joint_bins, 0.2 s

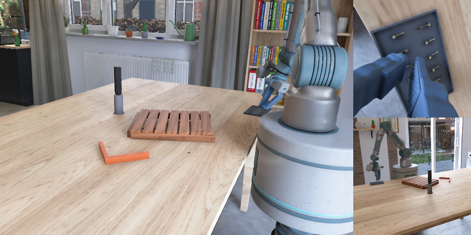R joints 77 32 127 57 25 -1, 214 -423 37, 36 -4 -93, 71 -64 30, 8. Torso joints 117. Base. Camera 67 942 405, 37 -87 -32, -92 -40 3

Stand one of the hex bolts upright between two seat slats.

137 133 136 184 144 107 26 128 128 128 128
